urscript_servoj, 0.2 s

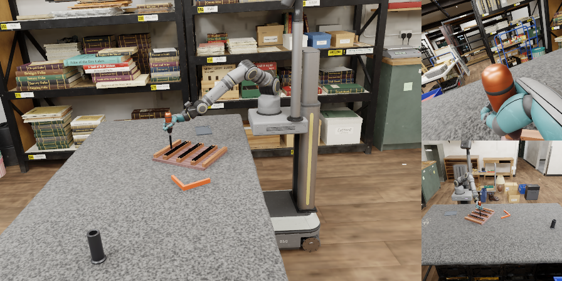R joints -57 54 -31 80 30 -14 75, 632 372 171, 47 76 -45, 85 -53 -1, 0, tips 13 33 102, 17 38 103, 3 35 101. Torso joints 510. Base. Camera 360 2041 743, 3 -93 -36, -100 -1 -6
servoj([-0.9926, 0.9386, -0.5477, 1.4050, 0.5284, -0.2498, 1.3024])
rq_move(255)
set_thumb([0.013, 0.033, 0.102])
set_index([0.017, 0.038, 0.103])
set_middle([0.003, 0.035, 0.101])
set_torso([0.510])
set_base([0.000, 0.000, 0.0000])

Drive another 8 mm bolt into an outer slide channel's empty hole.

servoj([-0.9822, 0.9844, -0.5505, 1.3530, 0.5465, -0.2388, 1.3024])
set_thumb([0.018, 0.052, 0.094])
set_index([0.015, 0.020, 0.092])
set_middle([0.004, 0.034, 0.100])
